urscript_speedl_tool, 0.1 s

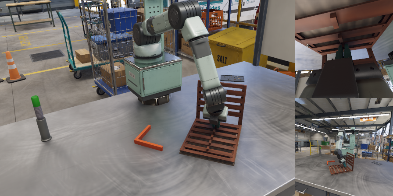R 272 618 953, 20 87 46, -91 0 41, 7. Camera 656, -3 44 90, 100 6 0

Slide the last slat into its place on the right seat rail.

speedl(in_tool([0.000, 0.000, 0.000, 0.00, 0.00, 0.00]), a=5)
rq_move(207)
